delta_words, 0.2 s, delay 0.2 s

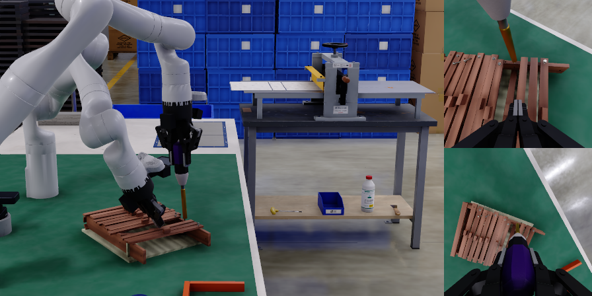R -107 446 1689, 4 100 -2, 84 -4 -54, 33. L -163 592 1621, 34 85 41, 68 8 -73, 0. Camera 669, 0 24 97, 100 0 0

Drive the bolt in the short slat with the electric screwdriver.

R left 1 up 1 tipleft 1 close 33 L down 8 away 1 tipaway 0 open 1
